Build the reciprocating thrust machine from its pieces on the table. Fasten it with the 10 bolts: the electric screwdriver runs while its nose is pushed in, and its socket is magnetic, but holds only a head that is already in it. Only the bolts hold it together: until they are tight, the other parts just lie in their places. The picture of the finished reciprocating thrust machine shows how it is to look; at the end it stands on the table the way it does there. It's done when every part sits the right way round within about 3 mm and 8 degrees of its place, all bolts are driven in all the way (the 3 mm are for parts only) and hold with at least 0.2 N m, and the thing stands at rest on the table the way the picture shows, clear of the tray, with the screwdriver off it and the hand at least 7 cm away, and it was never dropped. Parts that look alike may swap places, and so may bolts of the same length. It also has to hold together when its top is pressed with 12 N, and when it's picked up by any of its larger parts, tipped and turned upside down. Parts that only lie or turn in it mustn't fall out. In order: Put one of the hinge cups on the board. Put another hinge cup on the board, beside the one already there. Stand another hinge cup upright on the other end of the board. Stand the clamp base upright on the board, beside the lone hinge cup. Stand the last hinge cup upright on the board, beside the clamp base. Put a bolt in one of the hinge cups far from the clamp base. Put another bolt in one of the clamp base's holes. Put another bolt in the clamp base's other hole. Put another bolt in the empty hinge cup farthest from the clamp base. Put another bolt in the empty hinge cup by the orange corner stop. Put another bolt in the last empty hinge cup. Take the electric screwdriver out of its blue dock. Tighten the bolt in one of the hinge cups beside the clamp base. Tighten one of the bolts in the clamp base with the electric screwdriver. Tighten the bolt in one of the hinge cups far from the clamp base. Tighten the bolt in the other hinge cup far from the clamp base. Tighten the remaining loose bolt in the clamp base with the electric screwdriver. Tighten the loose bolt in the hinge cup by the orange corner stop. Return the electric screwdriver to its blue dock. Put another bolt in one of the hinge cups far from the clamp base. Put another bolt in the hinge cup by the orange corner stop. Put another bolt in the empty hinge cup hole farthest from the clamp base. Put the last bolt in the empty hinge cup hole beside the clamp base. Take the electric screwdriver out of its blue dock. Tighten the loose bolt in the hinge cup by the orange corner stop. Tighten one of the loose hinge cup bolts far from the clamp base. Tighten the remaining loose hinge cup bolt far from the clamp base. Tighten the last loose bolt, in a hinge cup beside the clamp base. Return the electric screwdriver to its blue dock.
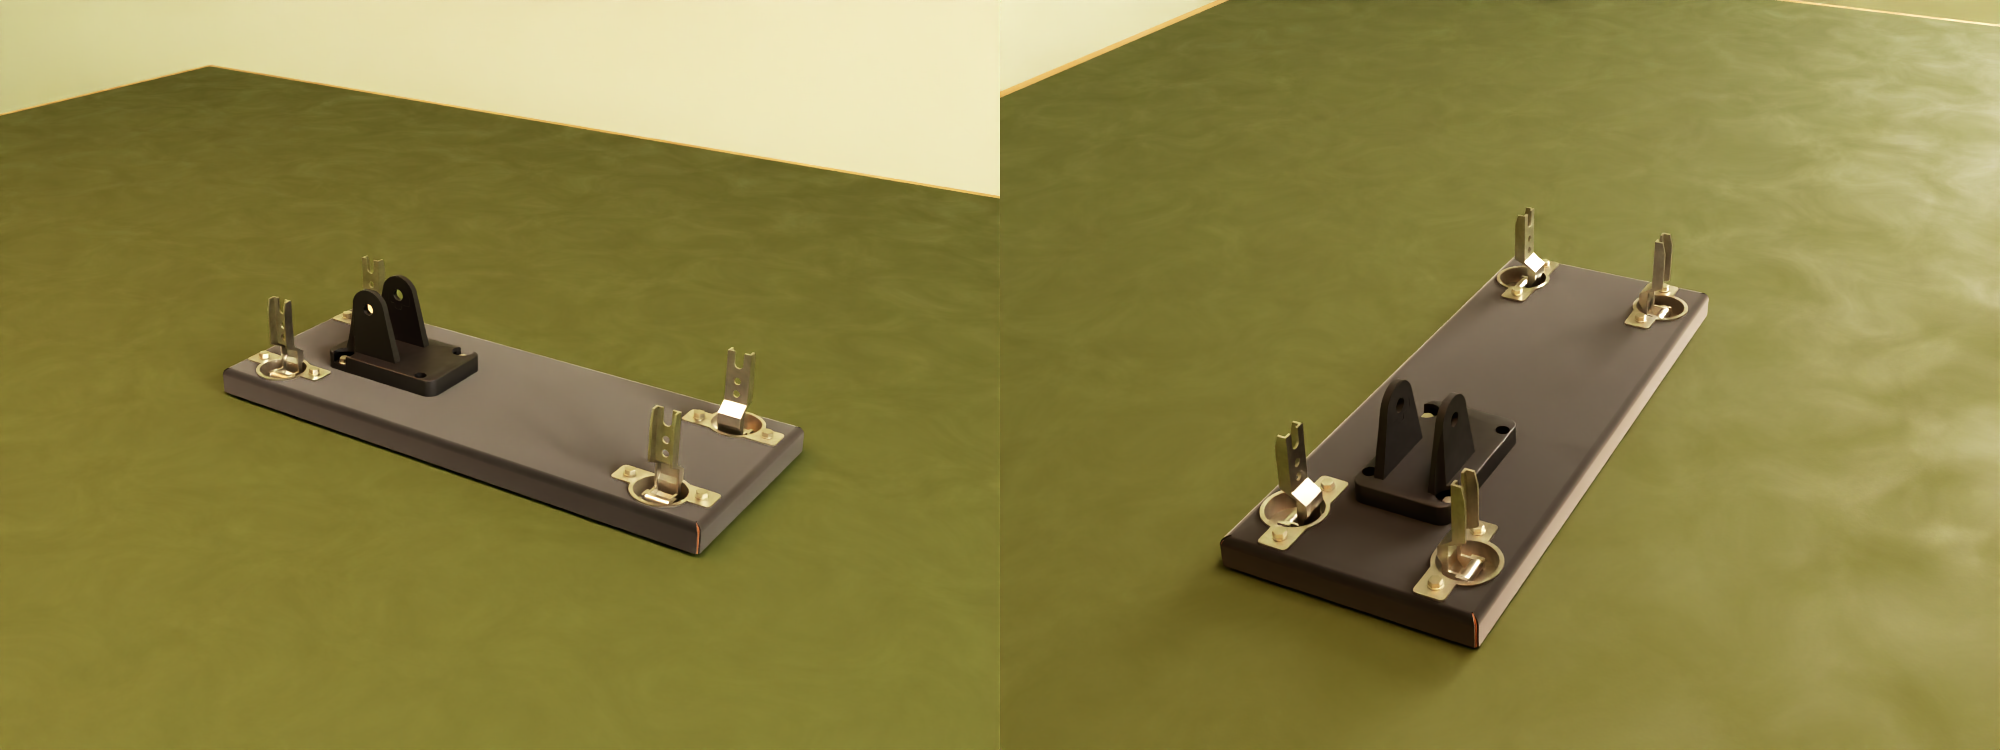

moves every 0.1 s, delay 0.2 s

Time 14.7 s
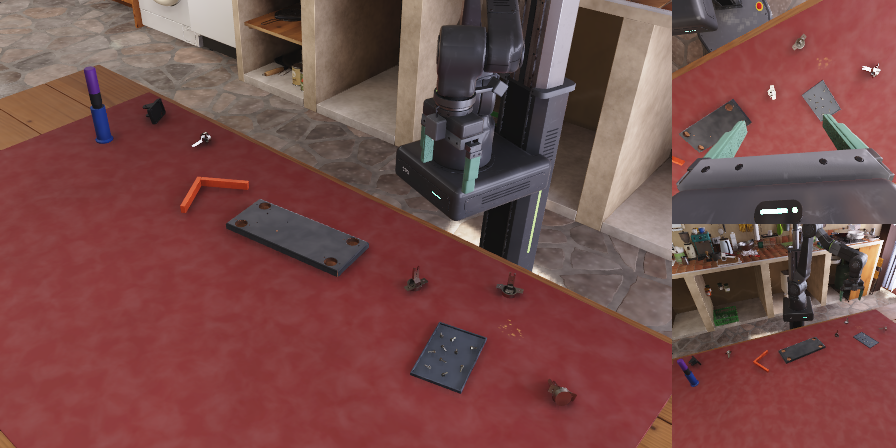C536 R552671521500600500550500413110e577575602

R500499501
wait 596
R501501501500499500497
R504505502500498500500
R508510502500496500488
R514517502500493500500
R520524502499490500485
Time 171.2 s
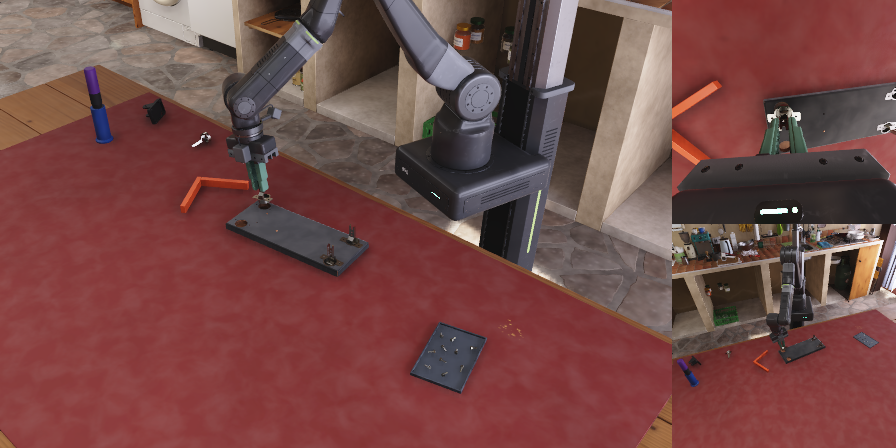C536 R459728598514599490581483444012e511599607

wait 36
R501500500
R501503500
R501505500
R501506499
R502505499500499499500
hold
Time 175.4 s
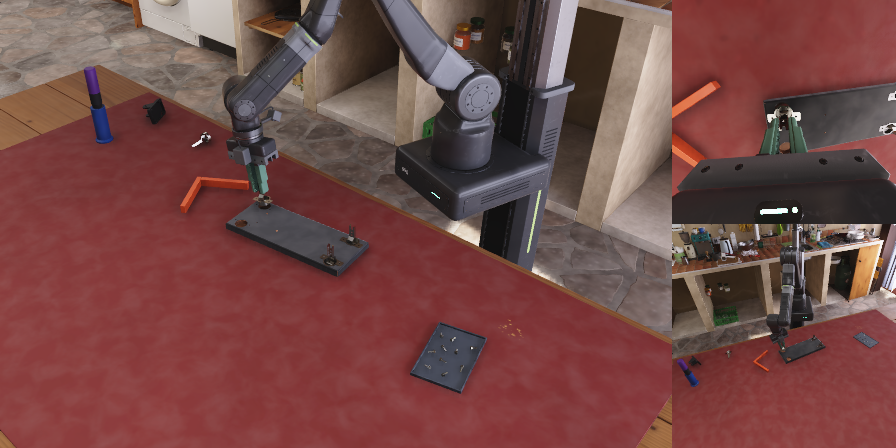C536 R459730598514599489581483444012e511599607

R501500500500500500500
hold
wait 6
R500501501
hold
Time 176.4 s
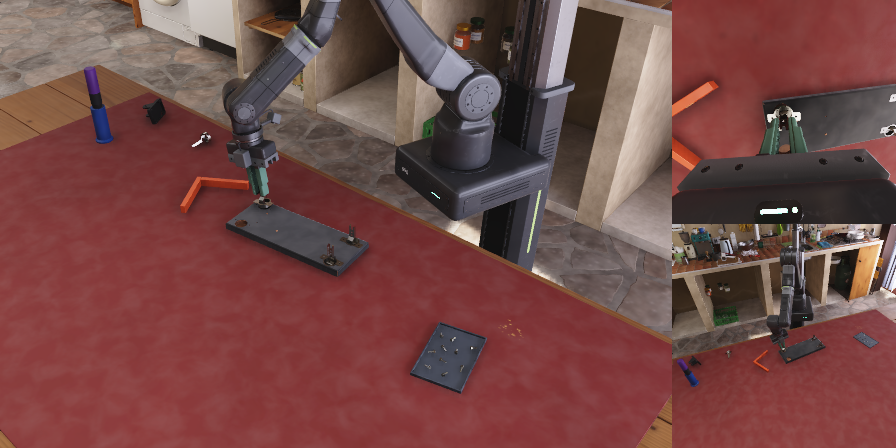C536 R460731598514598490582482445012e510600606

R501501500
hold
R501500500
hold
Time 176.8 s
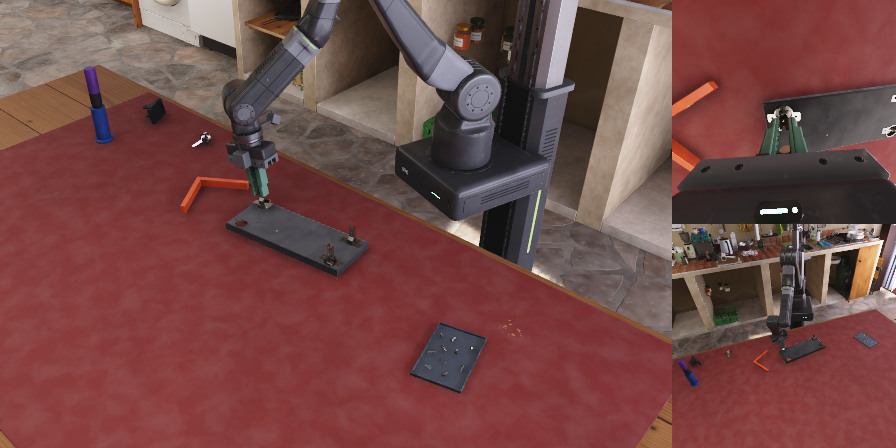C536 R460731598514598490582482445012e509601606

R500500501
hold
R500500501
R499499501
R499499501501500501500
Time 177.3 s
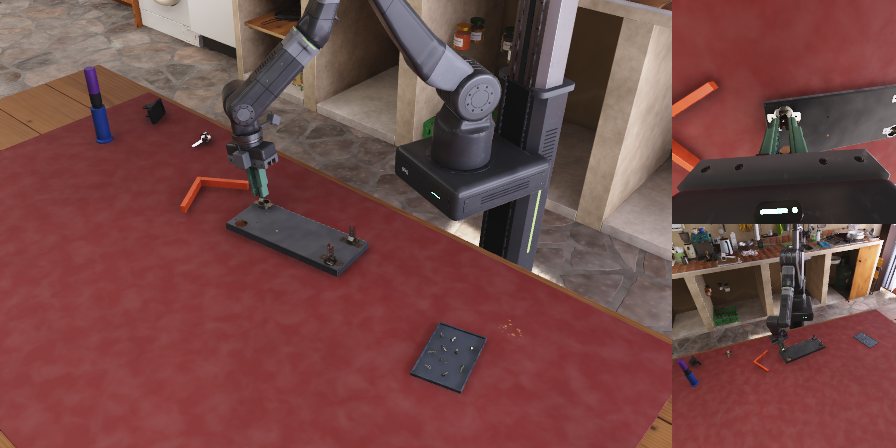C536 R459732598514598489582482445012e509601606

R500499500502500503500
R501500500503500505500
R502500500504500506500
R503500499505500507500
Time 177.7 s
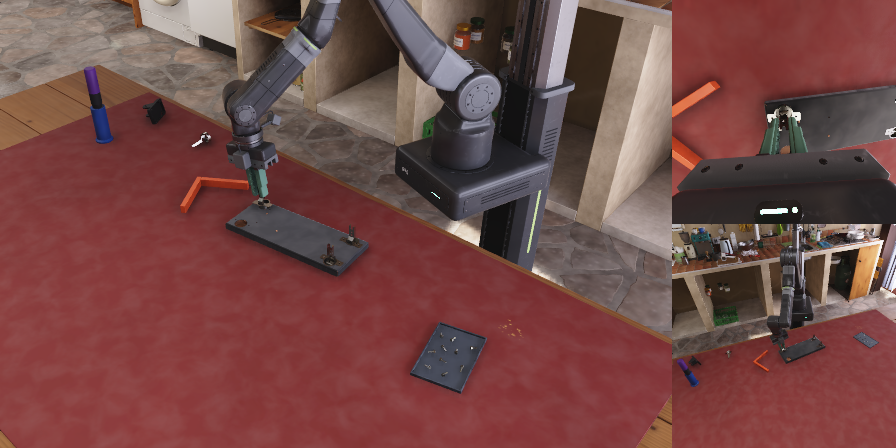C536 R459732598512599491582485444012e509601606

R503500499505500507500
R503500499504500506500
R502501499502500504500
R502502499
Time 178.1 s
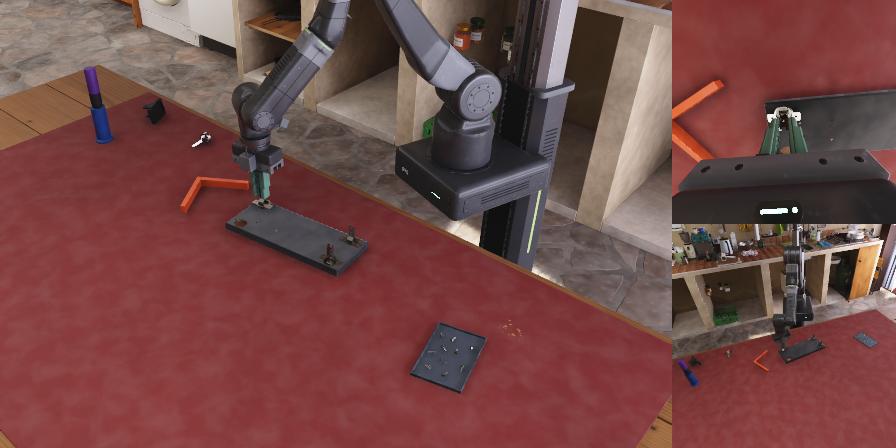C536 R460732598502600498583497444012e513599603

R502502499
R501502500
R501503500
hold
